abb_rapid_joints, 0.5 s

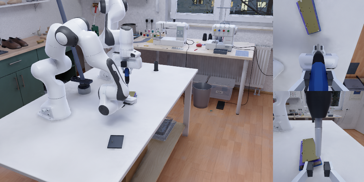R joints -16 30 21 142 89 73 10, 440 -125 862, -1 99 -12, 100 0 0, 20. L joints 43 12 8 114 0 53 -39, 441 -101 1025, -1 -3 -100, 100 0 -1, 28. Camera 1158 -1452 1587, -39 82 -42, 91 42 -2
T_ROB_R: MoveAbsJ [-16.0,29.6,21.0,142.3,89.3,72.6,9.7], vmax, fine, tool0;
T_ROB_R: g_MoveTo 19.8;
T_ROB_L: MoveAbsJ [42.8,11.8,7.6,113.8,-0.5,53.3,-39.4], vmax, fine, tool0;
T_ROB_L: g_MoveTo 28.1;

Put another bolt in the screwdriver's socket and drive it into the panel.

T_ROB_L: MoveAbsJ [39.2,1.5,6.3,130.1,1.6,47.4,-45.5], vmax, fine, tool0;
T_ROB_L: g_MoveTo 0.0;
